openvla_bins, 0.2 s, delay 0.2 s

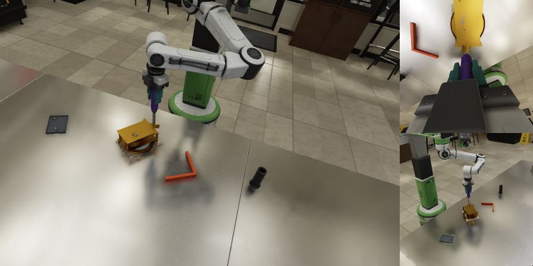R -182 -140 1003, -17 71 69, -76 -53 37, 29. Base. Camera 846, 17 -72 -68

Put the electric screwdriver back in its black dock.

128 128 128 128 128 128 3 128 128 128
